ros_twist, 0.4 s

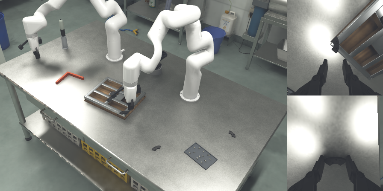R 431 -758 783, 0 0 -100, -36 -93 0, 54. L 454 167 868, 0 0 -100, -60 -80 0, 37. Camera 1370 961 1989, -60 -46 -66, -63 78 3

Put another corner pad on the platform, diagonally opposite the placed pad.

right_twist: {linear: {x: 0.001, y: 0.002, z: 0.000}, angular: {x: 0.00, y: 0.00, z: 0.00}}
right_gripper: {position: 0.044}
left_twist: {linear: {x: -0.003, y: 0.002, z: 0.004}, angular: {x: 0.00, y: 0.00, z: 0.00}}
left_gripper: {position: 0.037}
